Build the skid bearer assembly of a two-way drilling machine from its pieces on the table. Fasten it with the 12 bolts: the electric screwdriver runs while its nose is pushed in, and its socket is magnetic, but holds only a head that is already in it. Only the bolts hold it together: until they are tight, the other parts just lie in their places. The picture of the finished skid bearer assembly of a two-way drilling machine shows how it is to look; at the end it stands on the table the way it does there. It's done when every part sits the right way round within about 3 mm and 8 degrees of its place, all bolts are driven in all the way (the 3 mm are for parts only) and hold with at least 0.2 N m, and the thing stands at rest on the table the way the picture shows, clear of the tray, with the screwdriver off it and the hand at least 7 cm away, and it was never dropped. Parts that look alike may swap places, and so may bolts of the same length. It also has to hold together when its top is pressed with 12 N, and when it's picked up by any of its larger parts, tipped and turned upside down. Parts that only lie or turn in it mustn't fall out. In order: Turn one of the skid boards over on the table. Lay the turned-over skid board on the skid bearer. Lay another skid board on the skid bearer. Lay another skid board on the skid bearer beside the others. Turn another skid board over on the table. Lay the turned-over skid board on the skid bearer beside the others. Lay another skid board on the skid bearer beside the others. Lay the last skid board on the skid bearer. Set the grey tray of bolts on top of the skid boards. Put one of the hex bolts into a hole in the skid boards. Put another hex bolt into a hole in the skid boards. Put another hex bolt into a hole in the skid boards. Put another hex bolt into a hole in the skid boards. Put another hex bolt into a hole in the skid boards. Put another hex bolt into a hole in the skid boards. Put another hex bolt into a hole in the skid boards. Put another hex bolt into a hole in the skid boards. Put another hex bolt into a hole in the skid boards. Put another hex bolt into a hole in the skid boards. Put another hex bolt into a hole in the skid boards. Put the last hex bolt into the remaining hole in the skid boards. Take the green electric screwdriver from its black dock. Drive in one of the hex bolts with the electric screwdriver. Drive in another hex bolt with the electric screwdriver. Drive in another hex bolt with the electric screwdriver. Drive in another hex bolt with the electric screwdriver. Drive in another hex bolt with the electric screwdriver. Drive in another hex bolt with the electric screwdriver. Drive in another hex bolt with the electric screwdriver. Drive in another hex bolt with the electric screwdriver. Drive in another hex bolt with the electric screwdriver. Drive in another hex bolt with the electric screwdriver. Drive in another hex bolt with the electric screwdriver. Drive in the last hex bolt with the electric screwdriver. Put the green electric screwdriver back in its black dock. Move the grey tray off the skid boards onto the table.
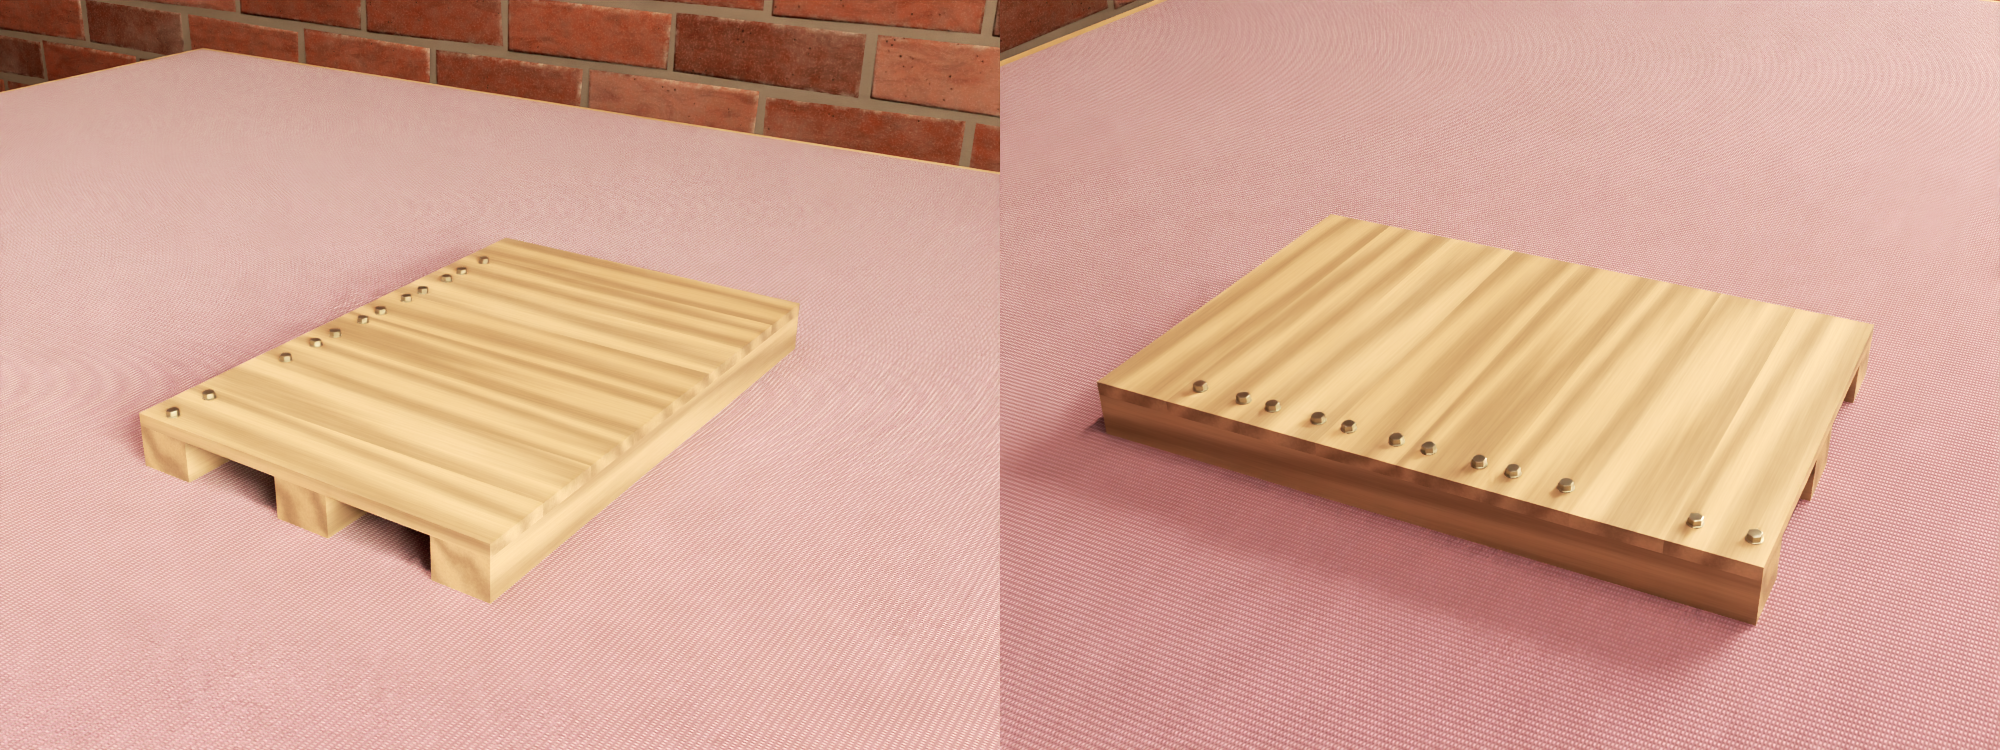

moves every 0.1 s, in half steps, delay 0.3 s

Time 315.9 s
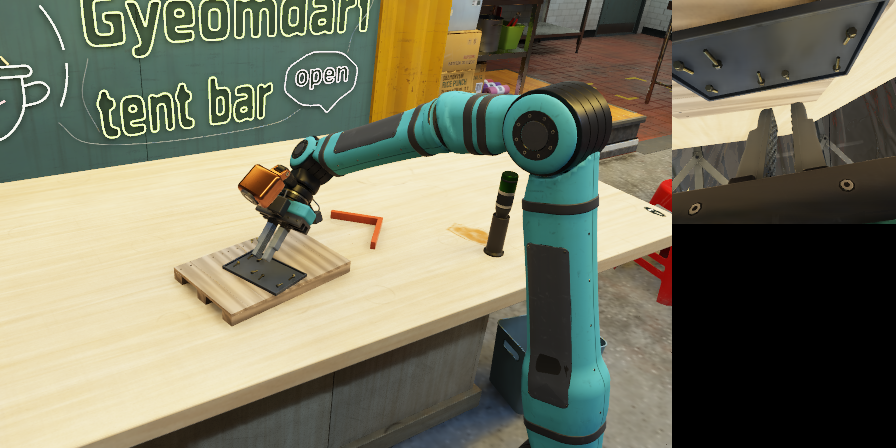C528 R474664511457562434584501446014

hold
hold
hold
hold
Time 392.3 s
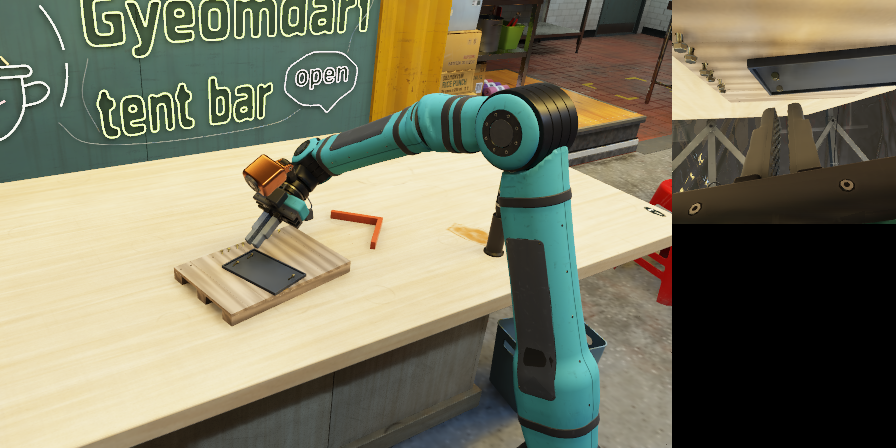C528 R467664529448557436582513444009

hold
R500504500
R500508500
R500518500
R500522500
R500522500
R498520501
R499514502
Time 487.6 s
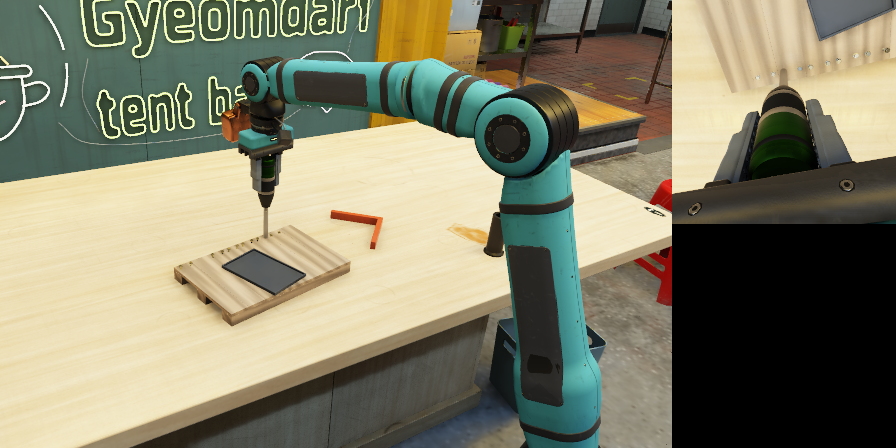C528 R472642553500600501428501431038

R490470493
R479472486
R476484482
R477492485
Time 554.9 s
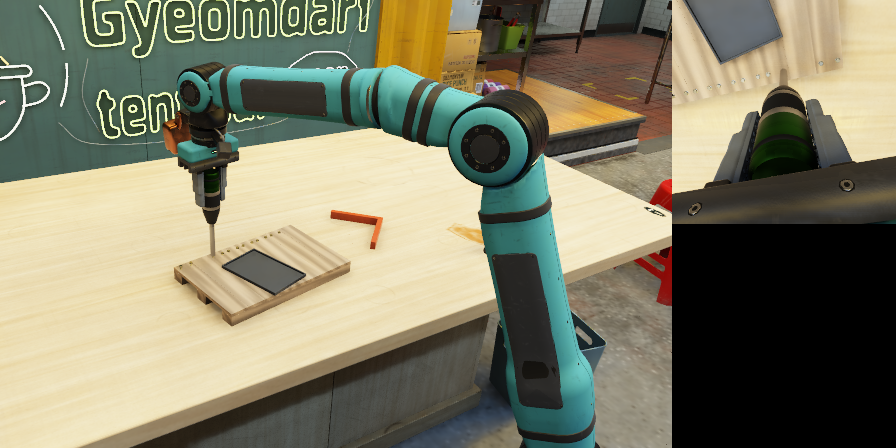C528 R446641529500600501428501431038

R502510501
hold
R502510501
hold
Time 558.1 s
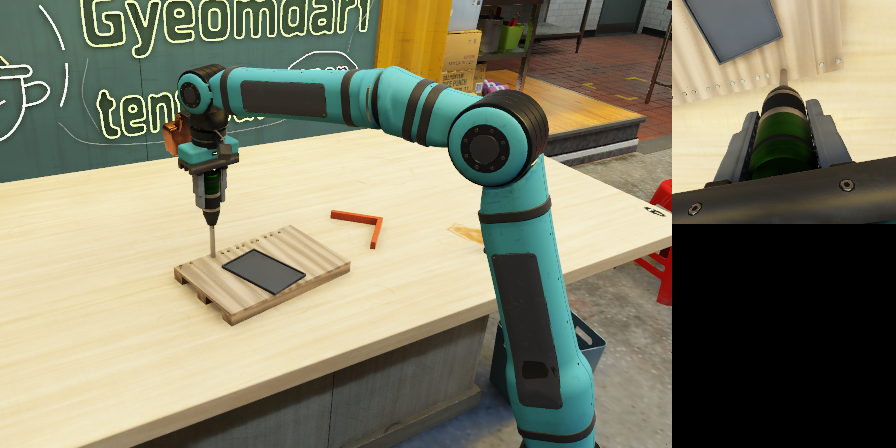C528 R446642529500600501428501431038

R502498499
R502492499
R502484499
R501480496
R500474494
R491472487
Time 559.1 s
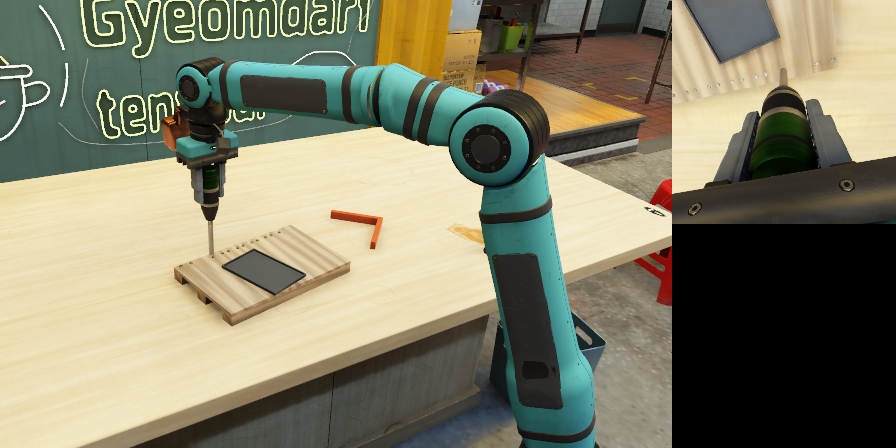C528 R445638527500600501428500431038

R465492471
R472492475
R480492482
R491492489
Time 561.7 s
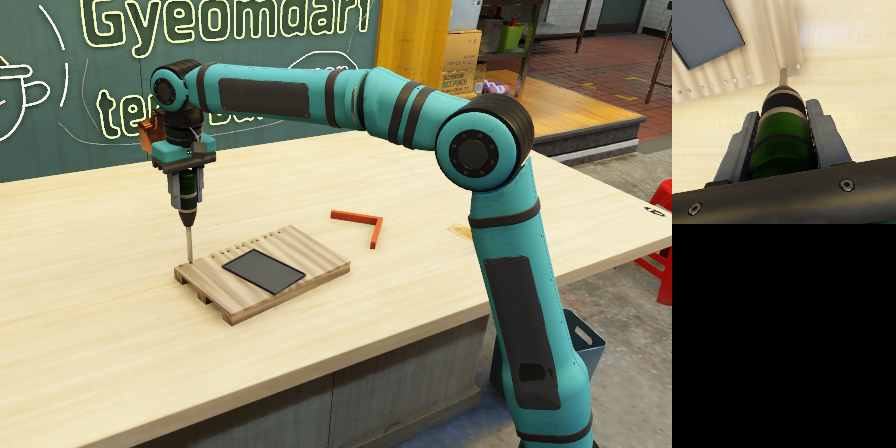C528 R437639520500600501428500431038

R504508501
R502512501
R502512501
hold
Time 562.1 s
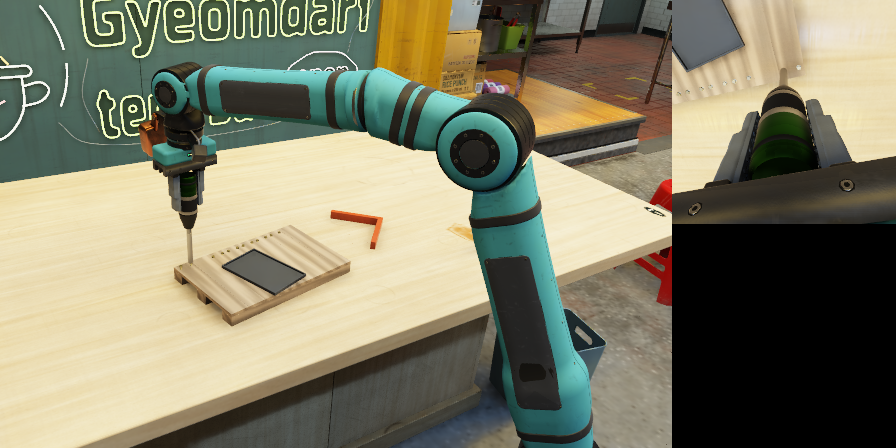C528 R437640520499600501428500431038

R502506501
hold
R500506500
hold
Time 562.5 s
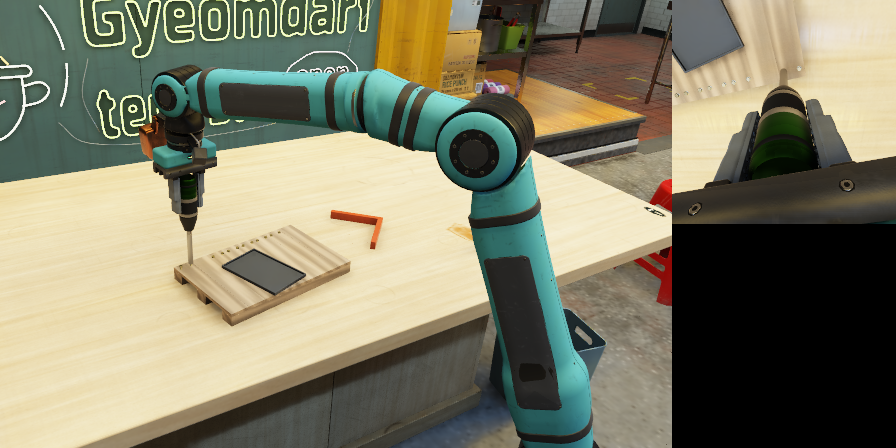C528 R437641520499600501428500431038

R501506498
R502506501
hold
R502506501
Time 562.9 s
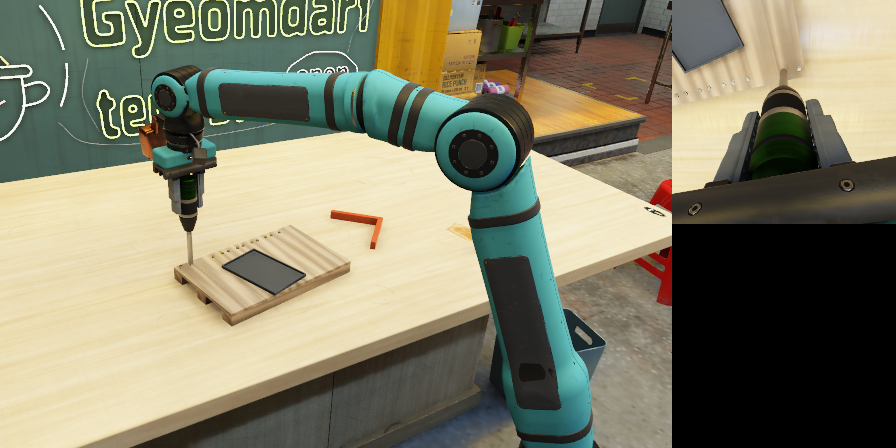C528 R437641520500600501428500431038

hold
hold
R501506498
hold
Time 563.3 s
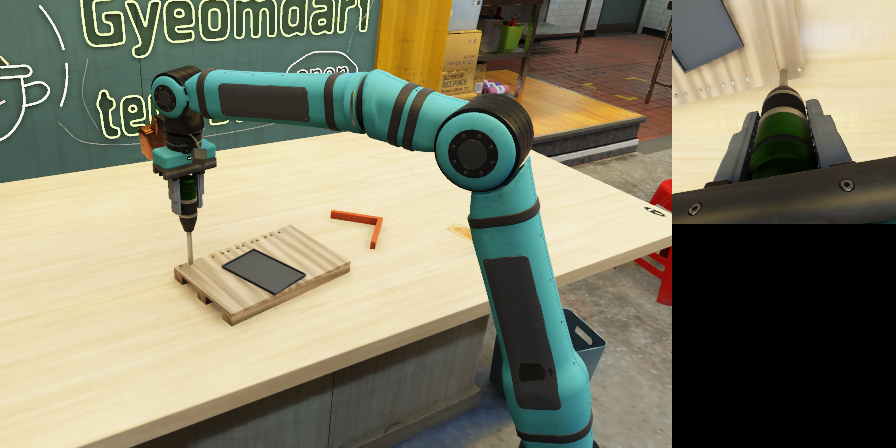C528 R437642520500600500428500431038

R502508501
hold
hold
R502508501
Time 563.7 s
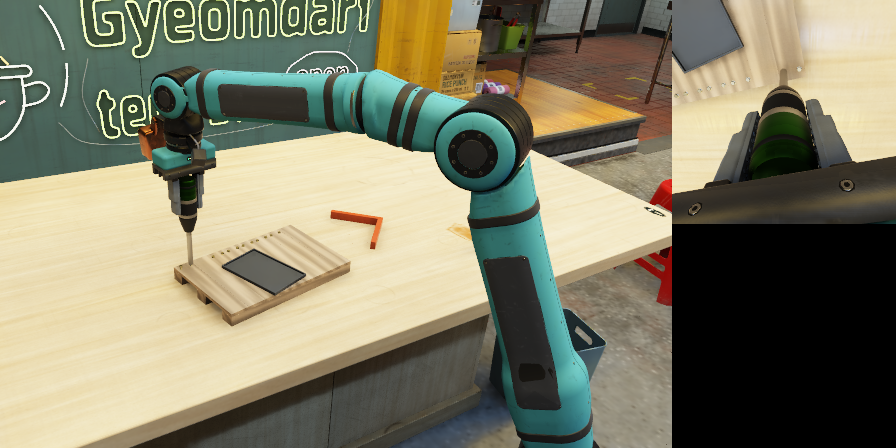C528 R437642520500600501428501431038

hold
hold
hold
hold
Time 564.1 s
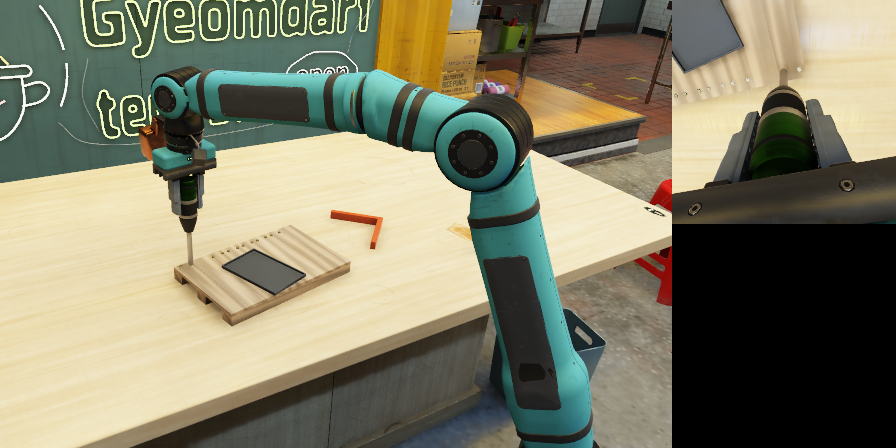C528 R437642520500600500428500431038

hold
hold
hold
hold
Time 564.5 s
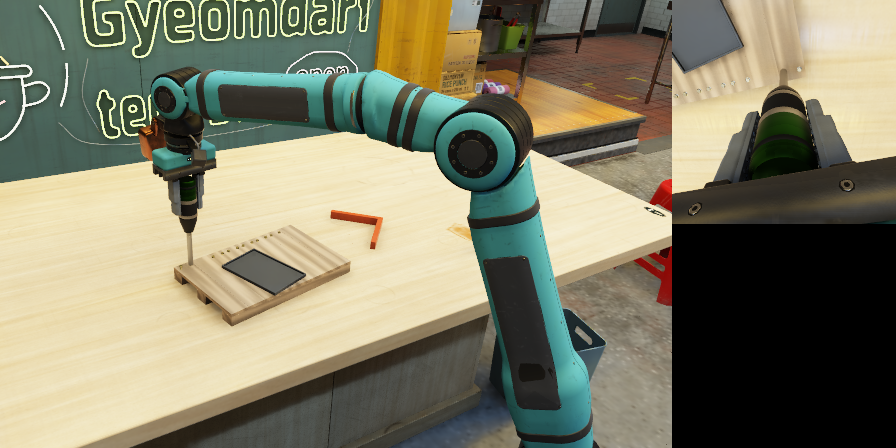C528 R437642520500600500428500431038

hold
hold
hold
hold
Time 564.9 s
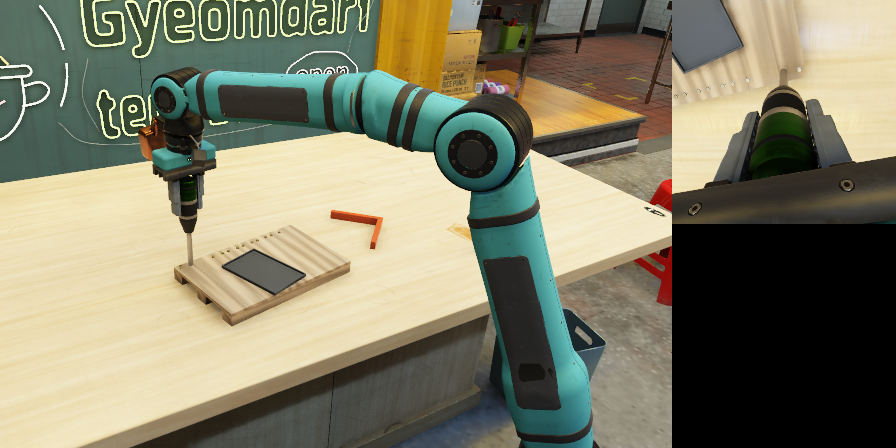C528 R437642520500600500428500431038

hold
hold
hold
hold
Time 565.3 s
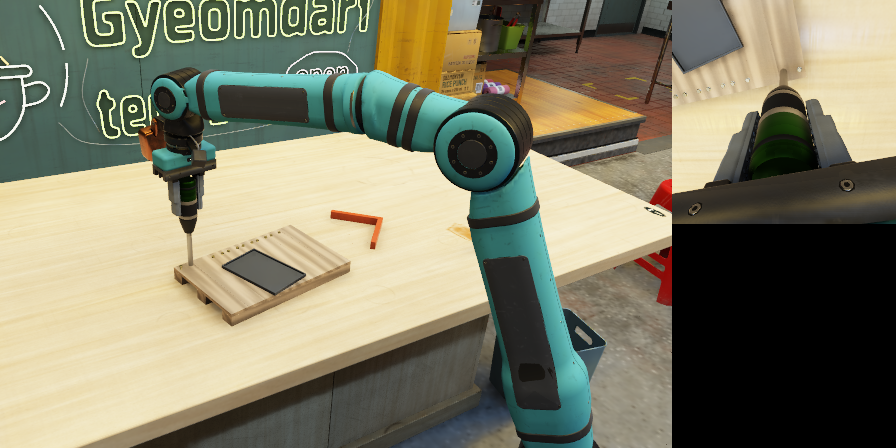C528 R437642520500600500428500431038

hold
hold
hold
hold
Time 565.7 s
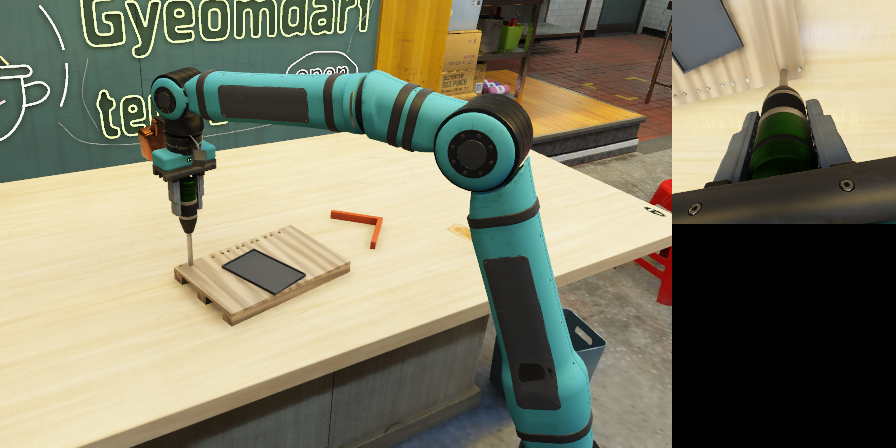C528 R437642520500600500428500430038

hold
hold
hold
hold
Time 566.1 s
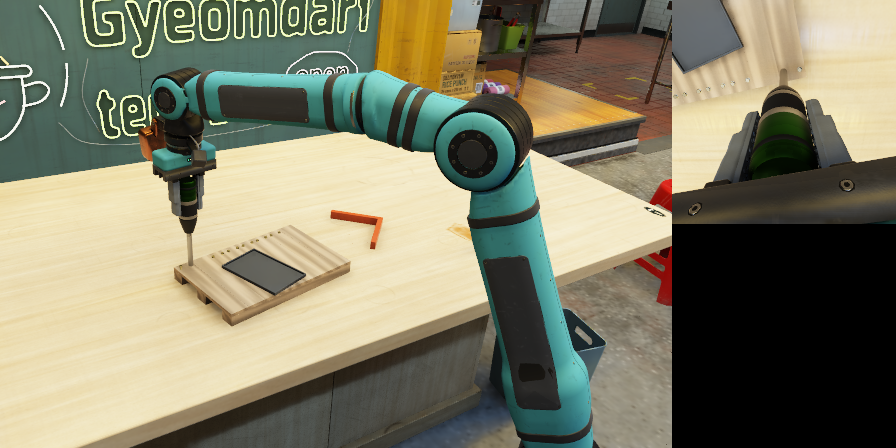C528 R437642520500600500428500431038

R502502501
R502498501
R502492501
R502484501
R500478500
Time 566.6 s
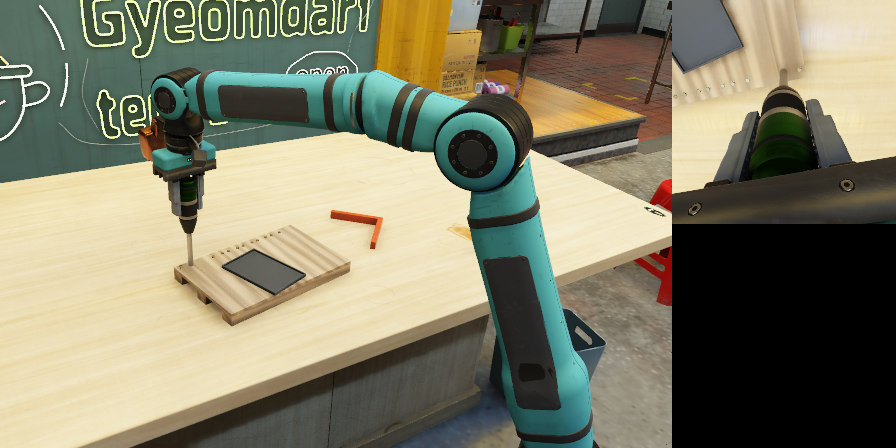C528 R437642520500600500428500431038

R498474499
R491470495
R481476488
R475488484
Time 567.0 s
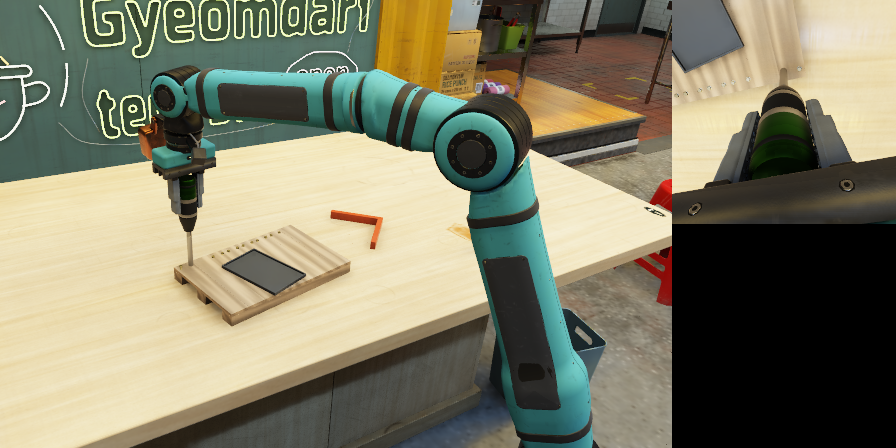C528 R436641520501600500428500431038

R475494484
R484494489
hold
R499494498
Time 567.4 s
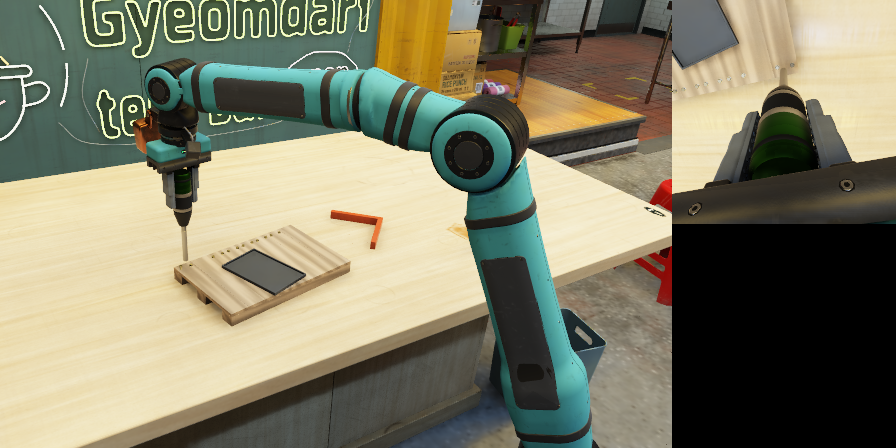C528 R433638518500600501428500431038

hold
hold
hold
hold
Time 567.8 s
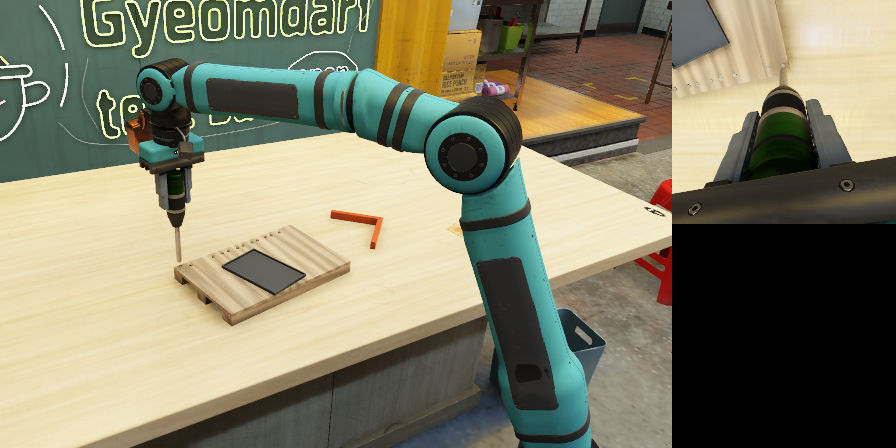C528 R431638517500600501428500431038

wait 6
R505494497
R506496493
R509496492
R509498492
R508500494
R507502496
R505504497
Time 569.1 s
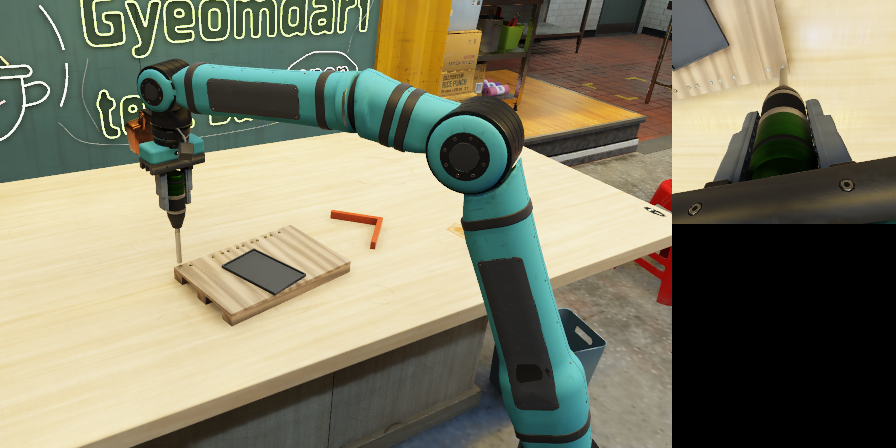C528 R432638516500600501428500431038

R502504499
R502504499
R502506499
R504508499
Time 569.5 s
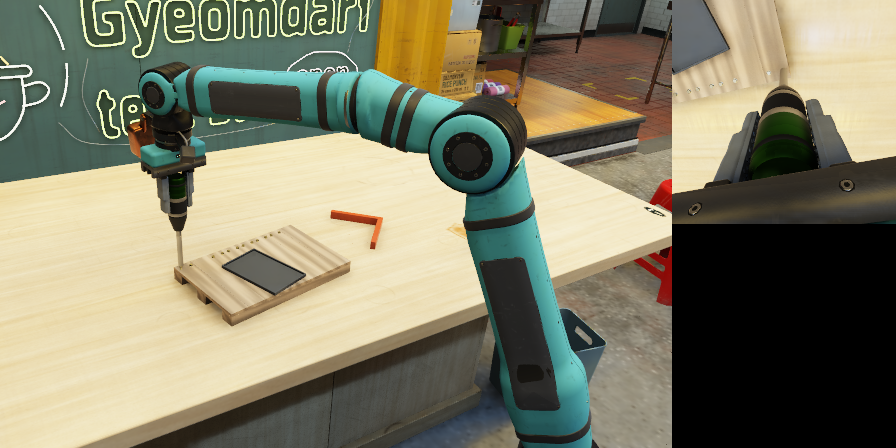C528 R433640516500600501428500431038

R504508499
R502510501
R502510501
hold
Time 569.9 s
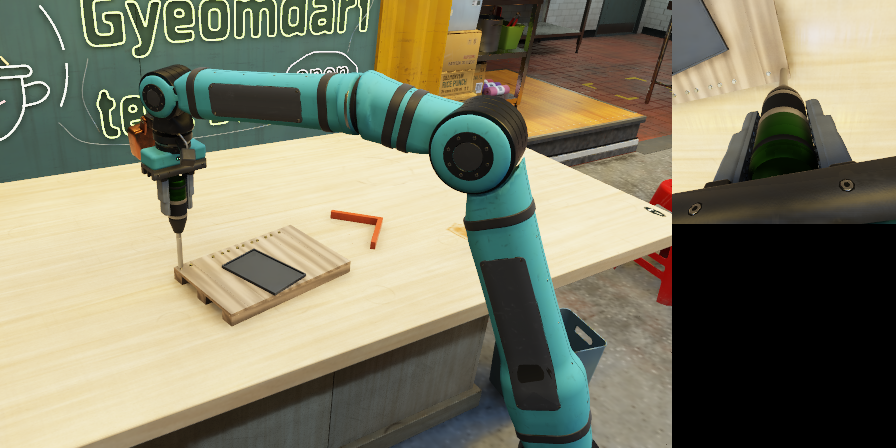C528 R433641516499600501428500431038

R502508501
hold
hold
R502508501
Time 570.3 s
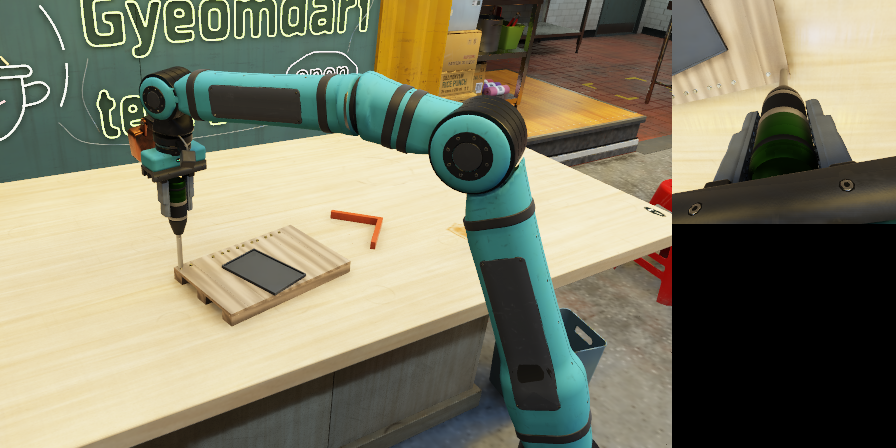C528 R433641516499600501428500431038

hold
hold
R504508499
R502508499
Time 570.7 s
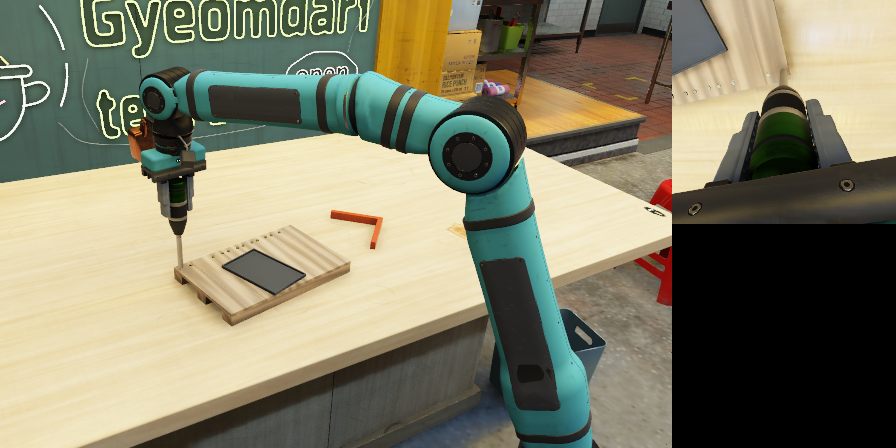C528 R433641516500600500428500431038

hold
hold
R502508499
hold
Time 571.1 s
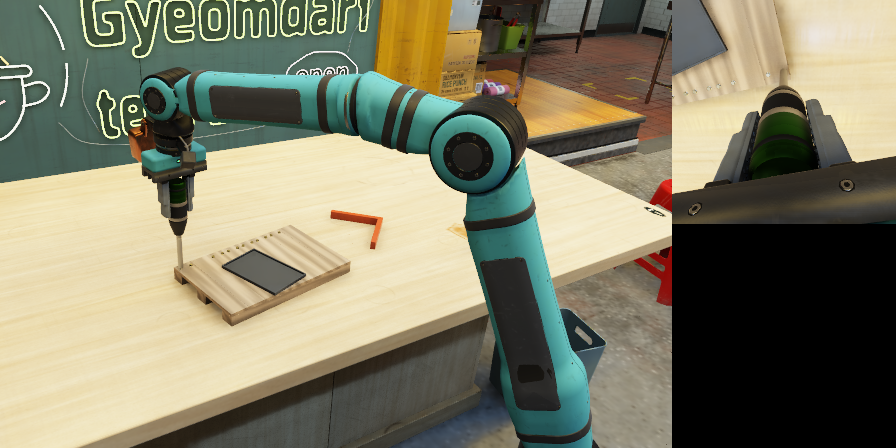C528 R433642516499600501428500431038

R502508499
hold
R502508501
hold
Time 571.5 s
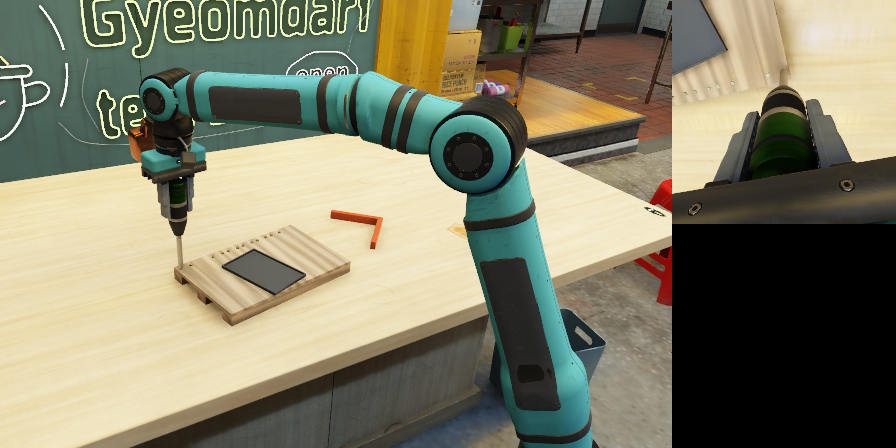C528 R433642516499600501428500431038

hold
hold
hold
hold
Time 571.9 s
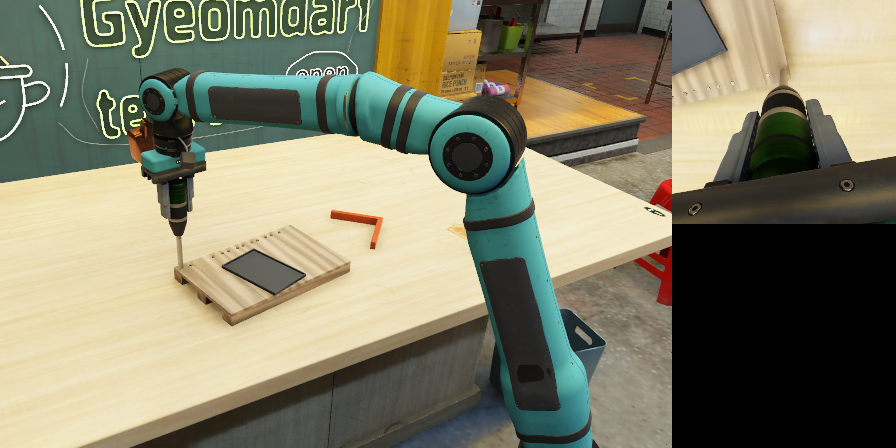C528 R433642516500600501428500431038

hold
hold
hold
hold
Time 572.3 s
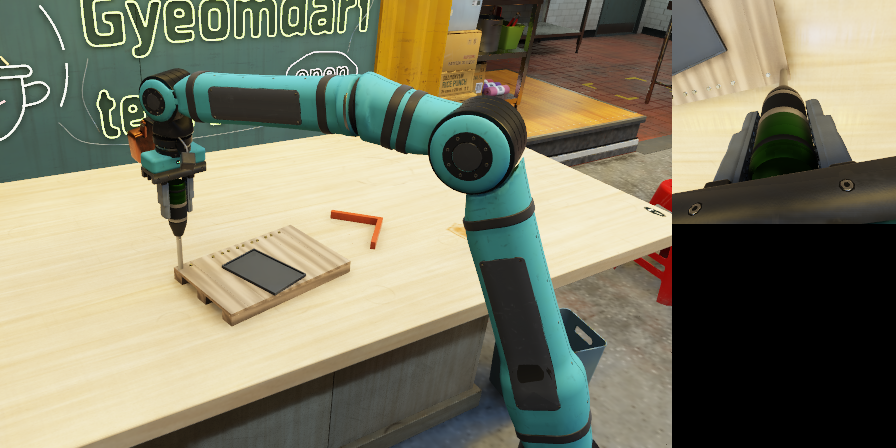C528 R433642516500600501428500431038

hold
hold
hold
hold
